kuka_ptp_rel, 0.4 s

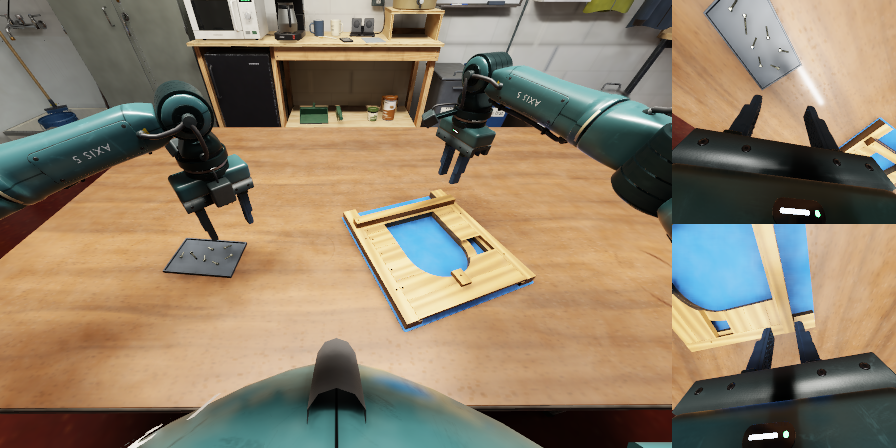R joints 94 28 -89 50 -90 95 -88, 618 -266 118, 0 0 -100, 94 33 0, 30. L joints 85 46 -76 105 -91 100 -82, 450 200 112, 0 0 -100, 64 -77 0, 59. Torso joints 269. Base. Head 0 44. Camera 112 1 441, 72 0 -69, 0 -100 0

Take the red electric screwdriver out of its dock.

R: PTP_REL {A1 0.00, A2 -0.21, A3 -0.03, A4 -0.25, A5 -0.03, A6 0.03, A7 -0.04}
L: PTP_REL {A1 -0.07, A2 0.08, A3 -0.01, A4 -0.11, A5 -0.01, A6 -0.08, A7 -0.19}
SET_base({forward -8.7, left -25.3, turn_left -0.01})
